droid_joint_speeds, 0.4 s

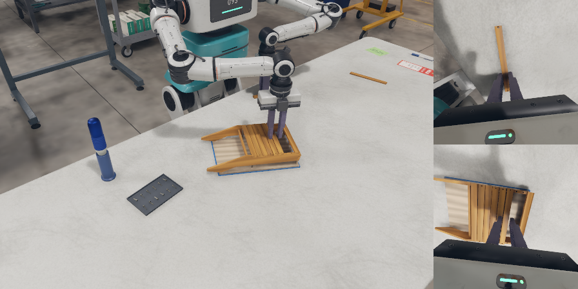R joints 76 25 -77 78 -104 93 -98, 536 -129 78, 1 0 -100, 50 86 1, 22. L joints 73 34 -102 136 -116 86 -4, 246 107 12, 0 1 -100, 94 -33 0, 16. Torso joints 323. Base. Camera 1158 -874 809, -61 48 -63, 62 78 0

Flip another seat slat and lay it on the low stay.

[0.04, 0.01, 0.04, 0.02, 0.06, 0.05, 0.01, 0.83, 0.06, 0.02, 0.07, 0.06, 0.10, 0.04, 0.02, 0.92, 0.000, 0.000, 0.000, 0.000]
